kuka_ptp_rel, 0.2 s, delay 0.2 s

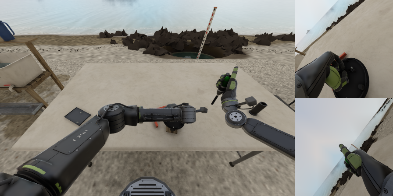R joints 27 72 -47 113 123 48 29, 553 -345 302, 81 54 20, 51 -84 22, 0, tips 68 94 80, 22 47 83, 6 36 71, -12 35 71, -28 43 74. L joints 68 -13 -91 74 28 -95 99, 474 -153 58, 7 2 -100, -98 -21 -7, 1, tips 18 -34 107, 19 -56 108, 7 -45 65, -10 -42 58, -22 -41 52. Torso joints 382. Base. Head 0 45. Camera 104 -4 594, 71 0 -71, 0 -100 0

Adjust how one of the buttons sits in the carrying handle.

L: PTP_REL {A1 -0.10, A2 -0.82, A3 0.19, A4 -1.12, A5 0.00, A6 -0.82, A7 0.53}
L: GRIP(0.3)
